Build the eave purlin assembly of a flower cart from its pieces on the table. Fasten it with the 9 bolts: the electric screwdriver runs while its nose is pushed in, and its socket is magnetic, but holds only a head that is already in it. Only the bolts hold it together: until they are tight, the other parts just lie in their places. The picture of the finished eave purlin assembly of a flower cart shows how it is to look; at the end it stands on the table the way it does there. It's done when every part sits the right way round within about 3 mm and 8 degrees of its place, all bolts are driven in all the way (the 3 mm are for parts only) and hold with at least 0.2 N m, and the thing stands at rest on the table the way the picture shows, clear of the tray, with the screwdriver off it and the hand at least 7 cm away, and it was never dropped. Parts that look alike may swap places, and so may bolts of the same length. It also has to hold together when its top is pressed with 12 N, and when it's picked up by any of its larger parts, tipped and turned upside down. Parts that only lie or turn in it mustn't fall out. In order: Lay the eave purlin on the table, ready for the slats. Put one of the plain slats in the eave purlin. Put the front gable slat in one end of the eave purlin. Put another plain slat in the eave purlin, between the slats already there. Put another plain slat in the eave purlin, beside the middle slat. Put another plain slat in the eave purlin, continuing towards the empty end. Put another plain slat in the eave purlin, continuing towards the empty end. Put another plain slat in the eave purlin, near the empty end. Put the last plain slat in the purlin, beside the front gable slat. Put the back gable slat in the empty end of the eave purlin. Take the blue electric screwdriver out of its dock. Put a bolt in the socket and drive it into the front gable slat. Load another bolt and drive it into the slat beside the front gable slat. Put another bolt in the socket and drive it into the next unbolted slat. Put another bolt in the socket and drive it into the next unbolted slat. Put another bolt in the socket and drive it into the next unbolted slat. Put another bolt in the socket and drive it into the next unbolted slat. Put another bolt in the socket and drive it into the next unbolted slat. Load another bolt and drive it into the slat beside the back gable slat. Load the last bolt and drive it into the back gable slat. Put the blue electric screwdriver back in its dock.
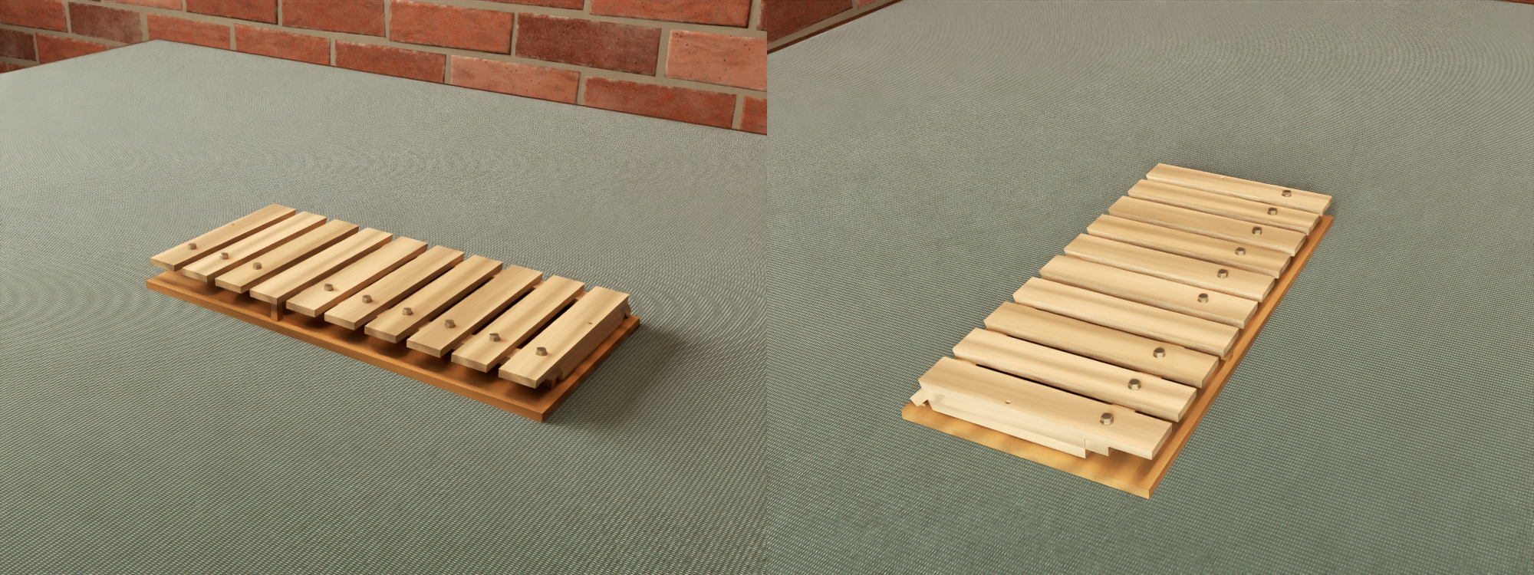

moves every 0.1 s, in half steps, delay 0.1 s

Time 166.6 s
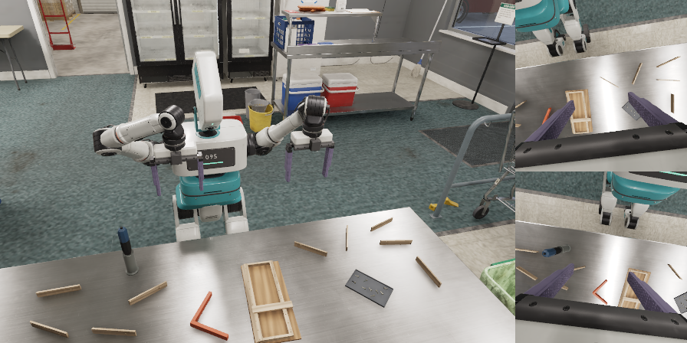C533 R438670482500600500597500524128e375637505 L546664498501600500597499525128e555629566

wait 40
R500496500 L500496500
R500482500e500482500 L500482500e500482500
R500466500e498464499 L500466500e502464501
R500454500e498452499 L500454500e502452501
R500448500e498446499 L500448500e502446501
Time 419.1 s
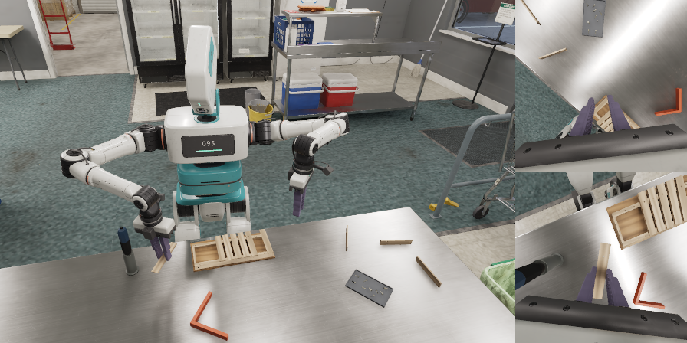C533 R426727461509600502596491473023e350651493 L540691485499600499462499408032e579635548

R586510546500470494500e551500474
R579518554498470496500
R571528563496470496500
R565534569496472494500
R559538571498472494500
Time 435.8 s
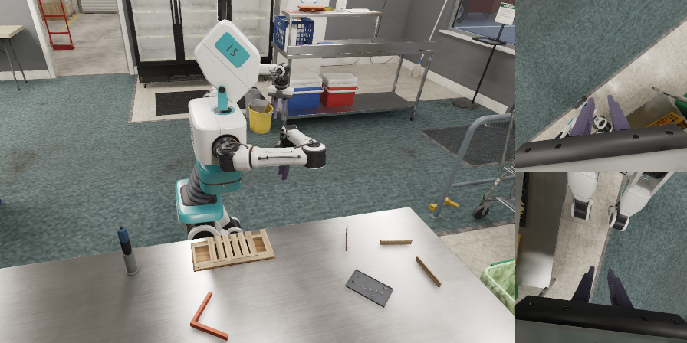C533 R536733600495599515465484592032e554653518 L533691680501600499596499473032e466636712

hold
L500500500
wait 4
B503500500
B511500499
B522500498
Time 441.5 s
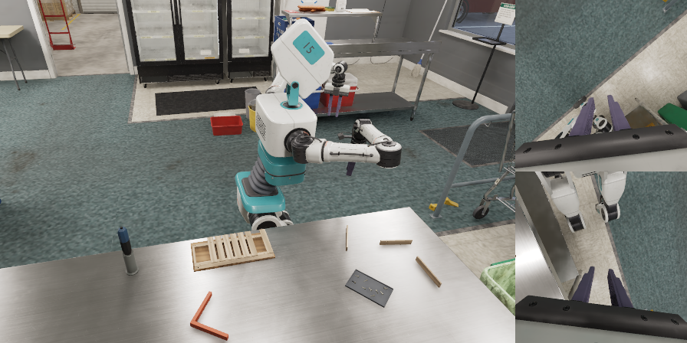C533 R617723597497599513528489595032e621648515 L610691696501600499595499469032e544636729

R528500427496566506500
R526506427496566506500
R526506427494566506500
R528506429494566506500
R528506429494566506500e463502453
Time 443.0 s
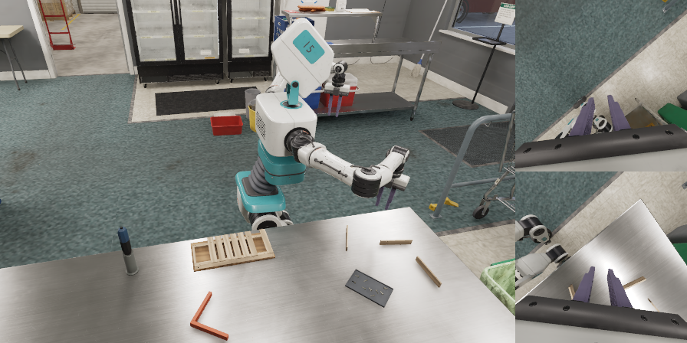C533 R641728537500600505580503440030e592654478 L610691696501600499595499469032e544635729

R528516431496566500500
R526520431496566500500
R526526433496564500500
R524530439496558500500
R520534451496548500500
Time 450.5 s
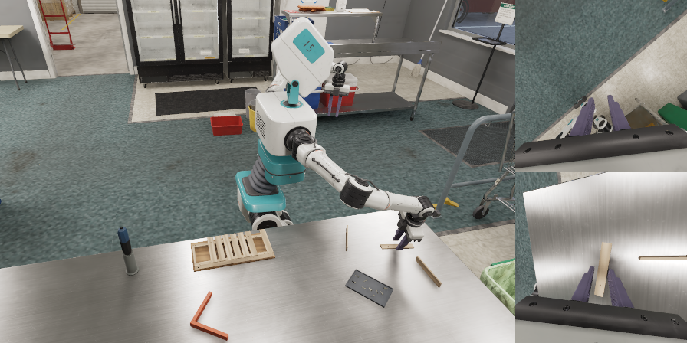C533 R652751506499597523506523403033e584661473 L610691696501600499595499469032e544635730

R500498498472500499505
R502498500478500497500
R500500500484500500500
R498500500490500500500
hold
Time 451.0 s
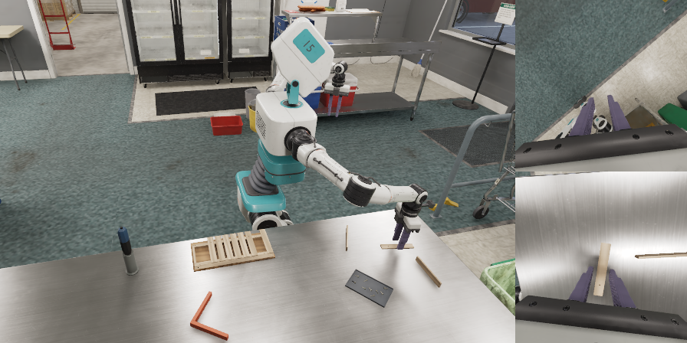C533 R652751506501600501506501400038e587660474 L610691696501600499595499469032e544635730

hold
hold
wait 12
R500502500500500500503
R502510498
R500514498500500500496
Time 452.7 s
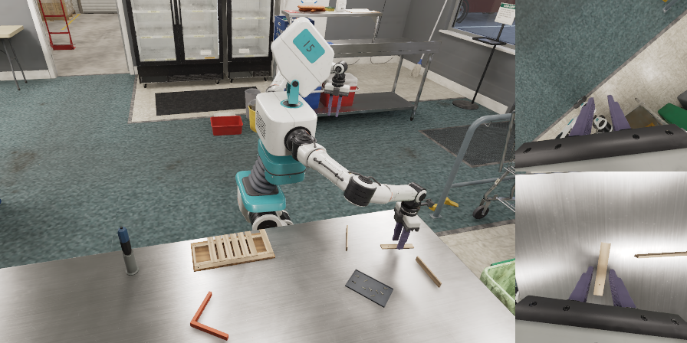C533 R652751506501600500506500400038e587660475 L610691696501600499595499469032e544635730

R500514500
R500510500
hold
hold
R500500500500500500466
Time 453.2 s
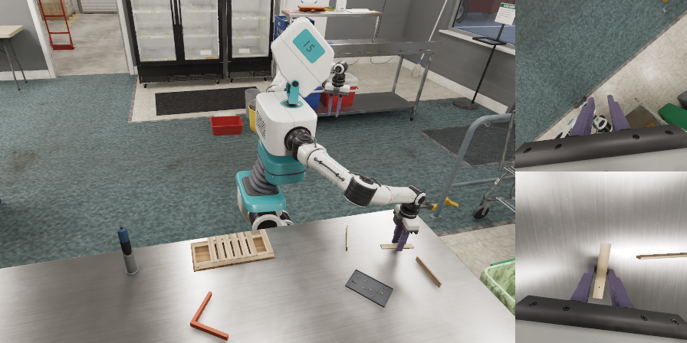C533 R652754506501600500506500400034e588660475 L610691696501600499595499469032e544635730

hold
hold
hold
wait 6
R500496500
R500486498
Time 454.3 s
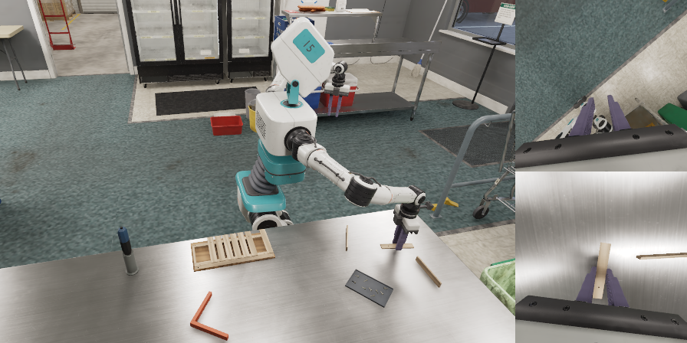C533 R652754506501600500506500400023e588660475 L610691696501600499595499469032e544635730

R502470498
R500450500
R500432502
R500418500
R500408500
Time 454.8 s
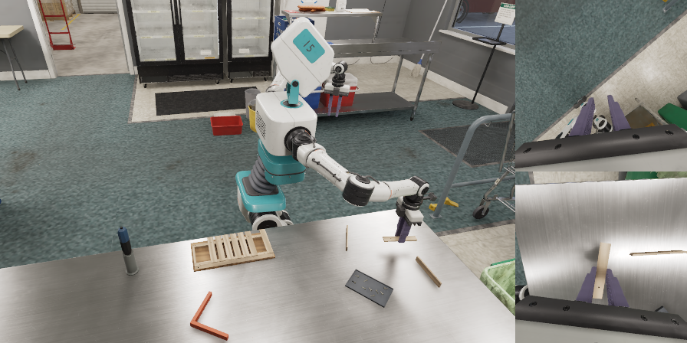C533 R652743506501600500506500400023e585659474 L610691696501600499595499469032e544635730

R500404502
R500404500e500478502
R500404500
R500402502
R500404500
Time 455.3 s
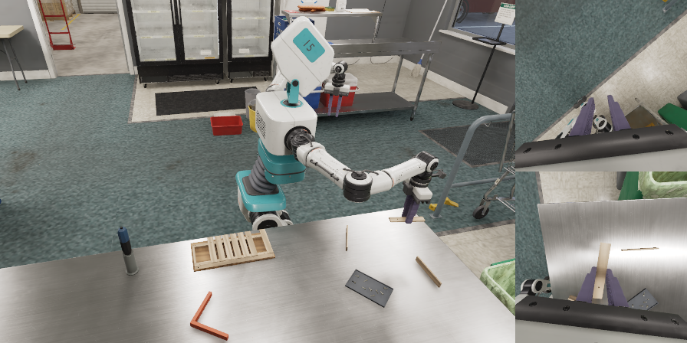C533 R652714506501600500506500400023e584654473 L610691696501600499595499469032e544634730

R500410500
R500422500
R500438500
R500458500
R500474498
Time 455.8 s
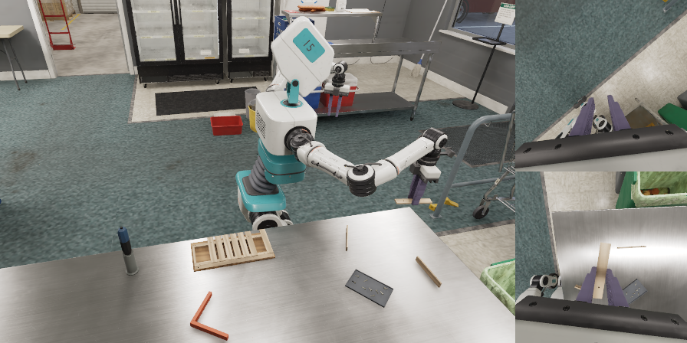C533 R652693506501600500506500400023e587650475 L610691696501600499595499469032e544634730

hold
hold
hold
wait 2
L502500498 B500500497
R496500494500502500500 L504500496500502500500 B500500492
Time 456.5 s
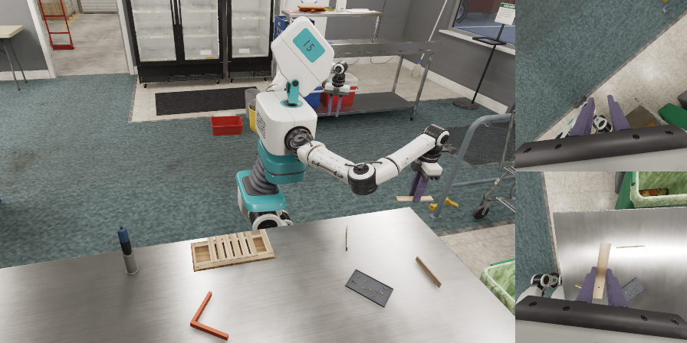C533 R652691505501600500505500400023e588649476 L610691696501600499595499469032e544634730

R490500486500504500500 L510500490500504500500 B500500486
R484500480500504500500 L514500486500504500500 B500500480
R482500478500504500500 L516500484500504500500 B500500475
R484500478502506500500 L516500482500504500500 B500500470
R483500480 L515500482500506500500 B500500464
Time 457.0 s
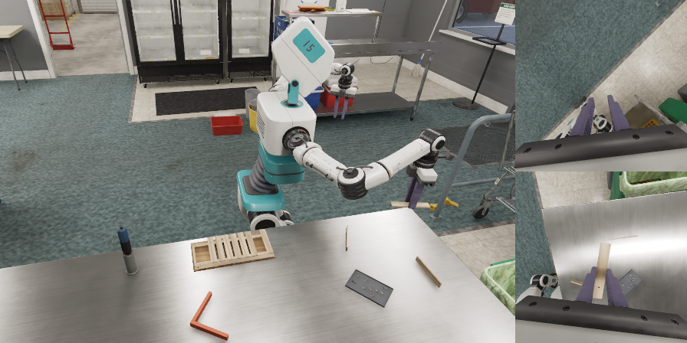C533 R643691494501600499497499400023e577650470 L618691687501600499592499461032e555634726

R481500481500504502500 L515500483500506500500 B500500459
R480500482498506500500 L515500483500504500500 B500500454
R480500482500506500500 L512500482500504498500 B500500449
R481500483500504500500 L510500484500504498500 B500500445
R481500485500504500500 L509500484500504500500 B500500441
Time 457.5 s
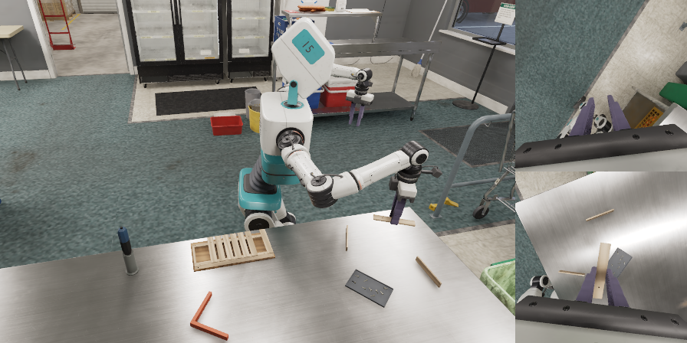C533 R619691471501600500475500403023e550652462 L635691665500600499582499442032e580632716

R483498488 L508500484500504500500 B500500437
R483500490500504500500 L506500486500504500500 B500500433
R482500491501504502500 L506500485500504500500 B500500429
R482500492501504502500 L505500485 B500500426
R484500494 L504498485499502498500 B500500424
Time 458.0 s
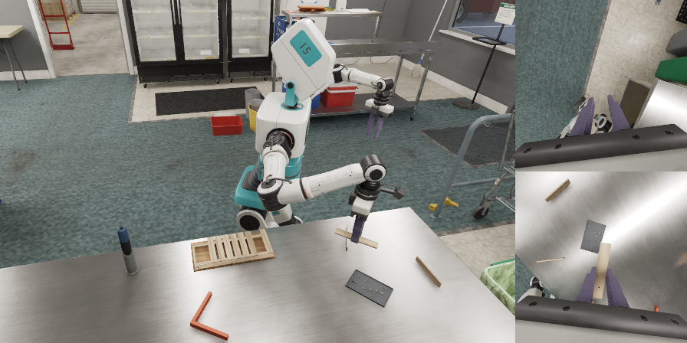C533 R584691451501600499452500412023e511654459 L648691635500600499564499424032e610632694

R486500496500502500500 L502498487499504498500 B500500422
R489500497 L501500490 B500500420
R489500498500502500500 L500502493500502500500 B500500418
R490500500 L499500493 B500500417
R486516505503502506500 L499500493 B500500416
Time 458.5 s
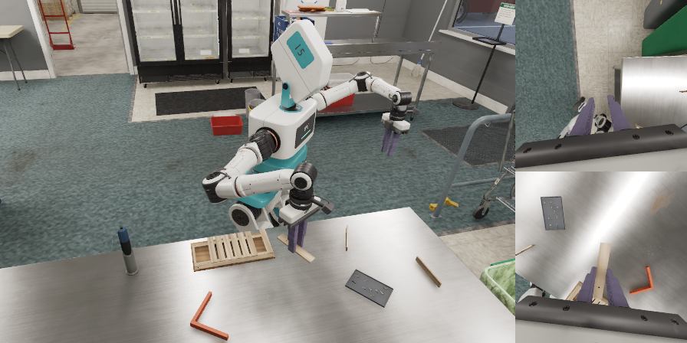C533 R528691439500600500424500435023e468655470 L653691588499600499533499406032e635631661

R474554516512502519500 L500500494 B500500416
B500500416
L500500500500502500500 B500500416
B500500416
B500500417
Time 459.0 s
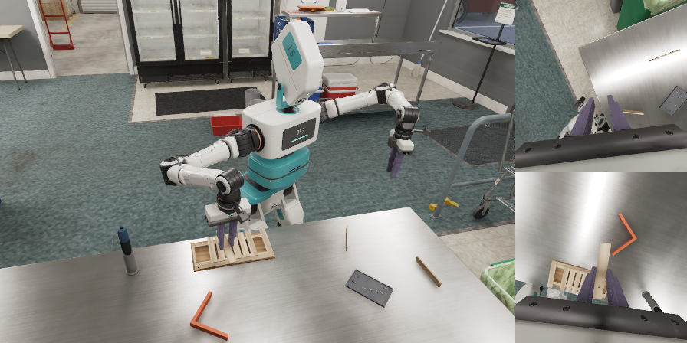C533 R479698447493600507408496460023e429656495 L645691550499600499504499400032e649631620

R506484492495500496500 L501500503 B500500419
R518446475481498488500 L502500505498498499500 B500500422
R519454479 L506500508 B500500424
R513486491496498499500 L506500508500498500500 B500500426
R510504492502498500500 L507500505500498500500 B500500429
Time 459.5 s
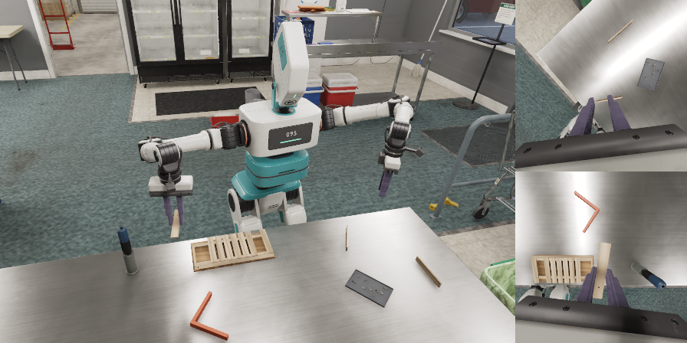C533 R436690465500600499401500490023e403655528 L624691515499600499473499404032e651631582

R509502491500498500500 L507500507500498500500 B500500432
R513500493500498500500 L509500509500496500500 B500500436
R514500490500496500500 L510500510 B500500440
R514500486 L512500510500496500500 B500500444
R513500485500496500500 L515500509 B500500449
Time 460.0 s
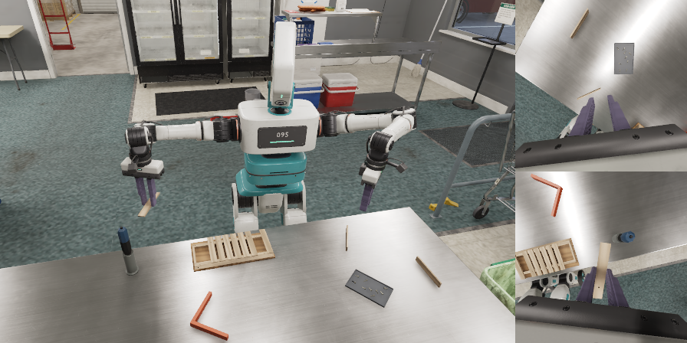C533 R407691489500600499401500514023e390654558 L602691494499600500451499413032e644632552

R512500485500496500500 L515500510500496500500 B500500454
R513500482500496500500 L516500510500496500500 B500500458
R515500481500496500500 L516500509500496500500 B500500463
R514500481500496500500e503486485 L519500510500496500500 B500500468
R516500480500496500500 L519500512500496500500 B500500474
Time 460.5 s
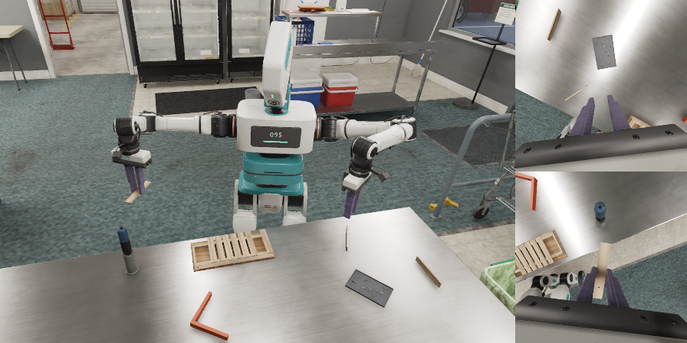C533 R392691508500600499404500529023e385653577 L585691483499600500438499421032e638633535

R515500477500494500500 L520500511500494500500 B500500480
R516500477500494500500 L522502510500494500500 B500500485
R516498476500496500500 L522500510500496500500 B500500491
R515498476498496501500 L520500510500496500500
R516500478498494501500 L518500509500494500500
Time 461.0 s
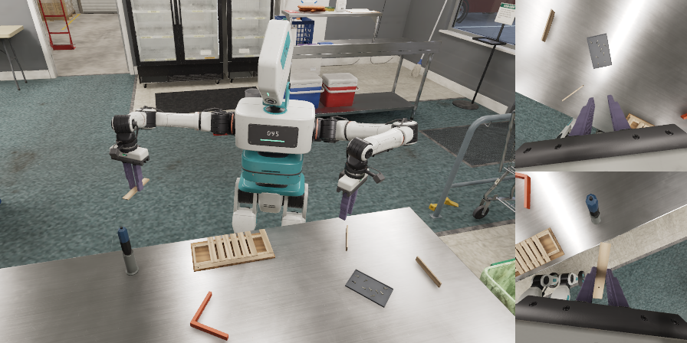C533 R389691512500600500405500532023e385650582 L582691481499600500436499423032e637634530

R512500484 L515500508
R505500490e504490492 L510500505500498500500
hold
R500498500
hold
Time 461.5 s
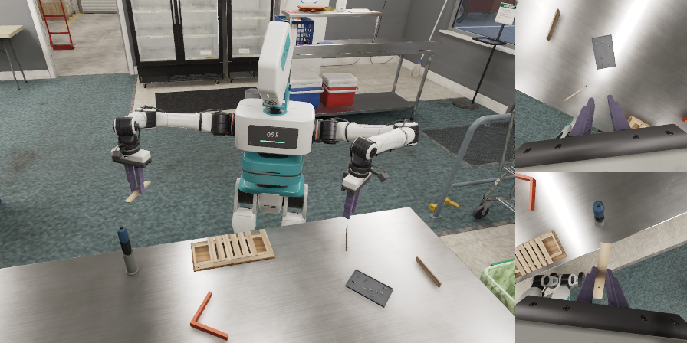C533 R392691508500600499404500529023e386648579 L585691483499600500439499421032e640636533

hold
hold
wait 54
R502500499
R510502497500498500500
R523506493499496498500
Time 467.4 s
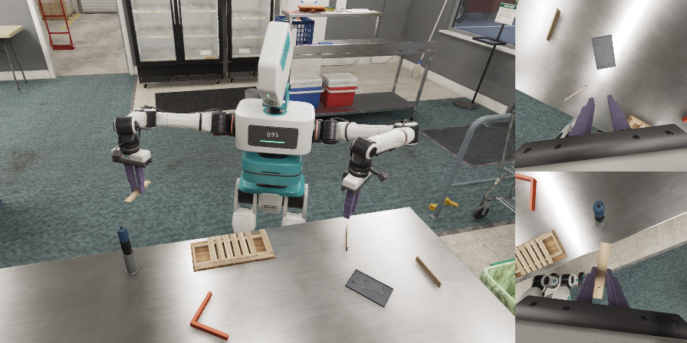C533 R392691508500600499404500529023e386648579 L585691483499600500439499421032e640635533

R540514487501492497500
R553524483501488497500
R567538478501484496500
R578546475500482494500
R581554476500482494500
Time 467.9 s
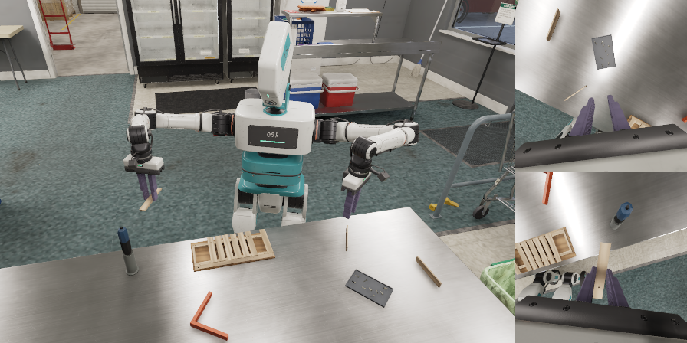C533 R404696504502600500402502520023e387648575 L585691483499600500439499421032e640635533

R579558477500480494500
R578560475500480494500
R576560475500482494500e514502460
R577560477500482494500
R575560478498482494500
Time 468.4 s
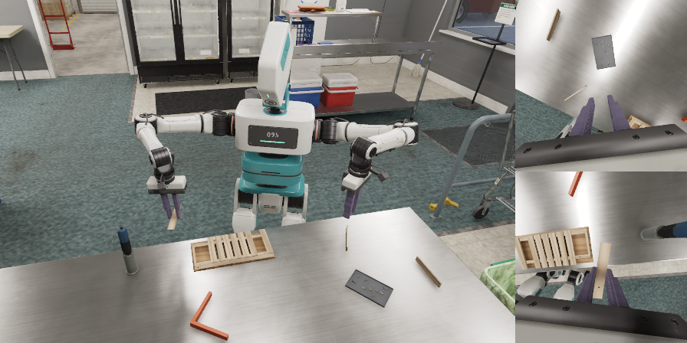C533 R428714496507600502400507500023e390650564 L585691483499600500439499421032e640635533

R571564479498482494500
R565566481498482494500
R559568481498482494500
R551568483498484494500
R542562486498486494500
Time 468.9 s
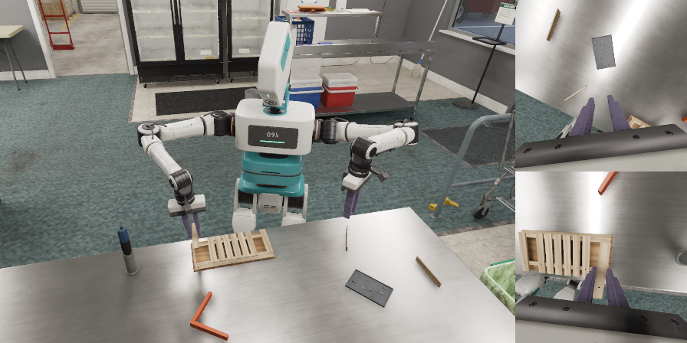C533 R447732491512599503402512483023e396654551 L585691483499600500439499421032e640635533

R530552490499490496500
R519540494499494498500e512510484
R510532497
R502524499
R498518501
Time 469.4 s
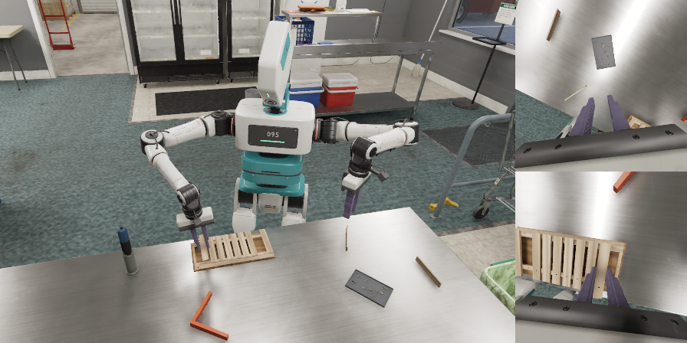C533 R453744489514599504404514476023e400659545 L585691483499600500439499421032e640635533

R497510499
R499506498
hold
hold
hold
hold
R500500500
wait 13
R501502502
R501504502499500498500
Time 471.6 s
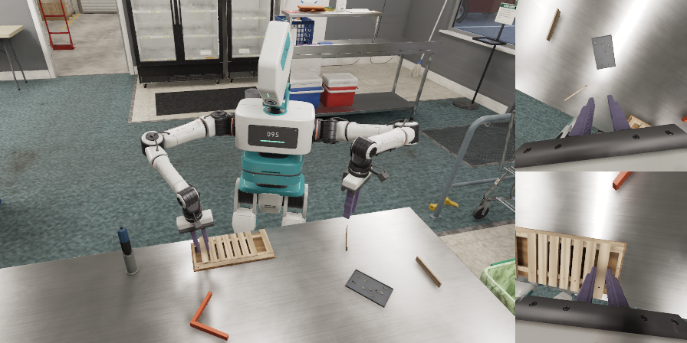C533 R452747489514599504404514476023e400660545 L585691483499600500439499421032e640635533

R501506502501500497500
R501508502501500497500
R501508502
R499506503499500498500
hold
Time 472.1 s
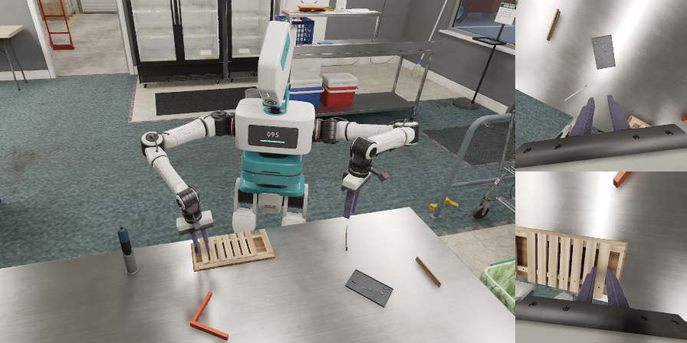C533 R453748489515599504404516476023e400661545 L585691483499600500439499421032e640635533

hold
R500502500
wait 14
R500502500503500501515
R500502500503500501509
hold
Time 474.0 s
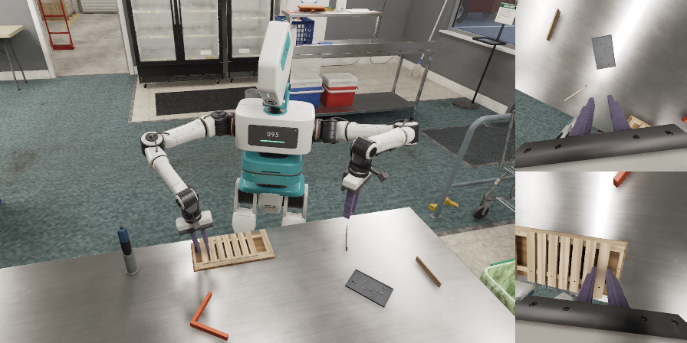C533 R452748490516599504404516476023e399662546 L585691483499600500439499421032e640635533

hold
hold
hold
hold
hold
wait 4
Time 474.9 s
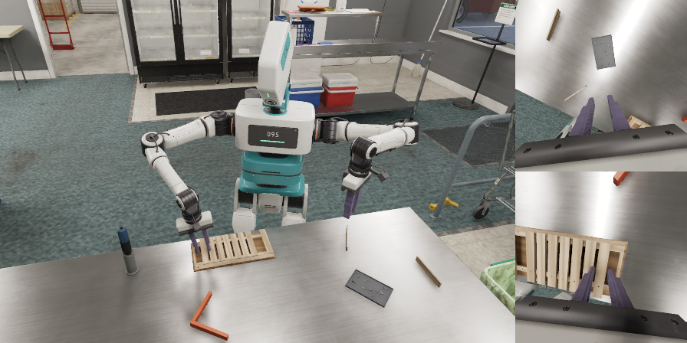C533 R452749490515599504404516476032e400662545 L585691483499600500439499421032e640635533

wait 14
E508498
E530495
E563490
E595485
E619481
E628479
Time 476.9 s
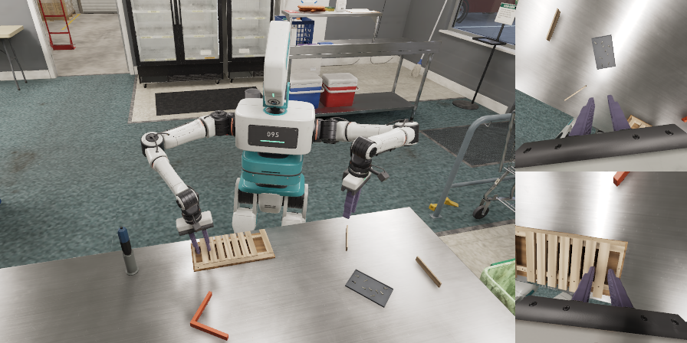C533 R452749490515599504404516476032e400662545 L585691483499600500439499421032e640635533

E621480
E599484
E565490
hold
hold
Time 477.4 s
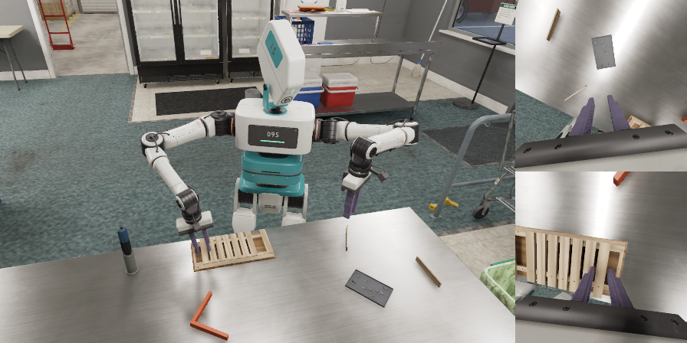C533 R452749490515599504404516476032e400662545 L585691483499600500439499421032e640635533

hold
hold
hold
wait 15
R500494500 L500494500
R500484500 L503488499
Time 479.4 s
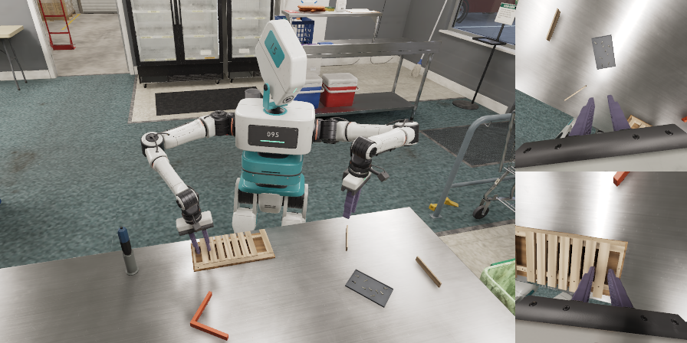C533 R452749490515599504404516476032e400662545 L585691483499600500439499421032e640635533

R500468500 L513484498500502500500
R497454501 L524484499500506500500
R493438503499500502500 L544490497500510500500
R490424505498500503500 L564498492500512500500
R484414511499502506500 L579514490500514500500
